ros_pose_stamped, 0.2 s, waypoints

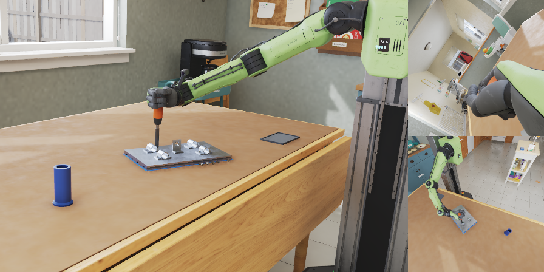R 486 -546 200, 63 77 3, 77 -64 0, 0, tips 35 64 102, 20 38 68, 5 37 67, -10 35 61. Base. Camera 1621 367 466, -80 -54 -25, -57 82 5
pose: {position: {x: 0.4863, y: -0.5459, z: 0.1996}, orientation: {x: -0.629, y: -0.296, z: -0.650, w: 0.307}}
gripper: {position: 0.0000}
thumb: {thumb_x: 0.0351, thumb_y: 0.0644, thumb_z: 0.1022}
index: {index_x: 0.0201, index_y: 0.0380, index_z: 0.0678}
middle: {middle_x: 0.0049, middle_y: 0.0375, middle_z: 0.0671}
ring: {ring_x: -0.0095, ring_y: 0.0345, ring_z: 0.0612}
base: {forward: 0.0000, left: 0.0000, turn_left: 0.000}

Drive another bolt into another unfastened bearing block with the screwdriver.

pose: {position: {x: 0.4866, y: -0.5448, z: 0.1953}, orientation: {x: -0.630, y: -0.294, z: -0.650, w: 0.306}}
thumb: {thumb_x: 0.0340, thumb_y: 0.0651, thumb_z: 0.1021}
index: {index_x: 0.0218, index_y: 0.0468, index_z: 0.0567}
middle: {middle_x: 0.0047, middle_y: 0.0465, middle_z: 0.0571}
ring: {ring_x: -0.0096, ring_y: 0.0423, ring_z: 0.0551}
base: {forward: -0.0002, left: 0.0000, turn_left: 0.000}
